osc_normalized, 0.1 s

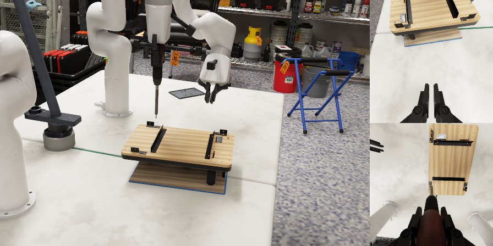R 320 50 327, 1 1 -100, 14 -99 -1, 34. L 445 280 143, -4 -57 -82, -100 7 0, 8. Camera 670 -1010 610, -22 89 -40, 96 26 5

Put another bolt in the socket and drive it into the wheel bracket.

[-0.020, -0.002, -0.038, 0.003, -0.003, 0.055, 1.00, -0.002, 0.141, -0.020, 0.148, 0.006, 0.051, 0.80]
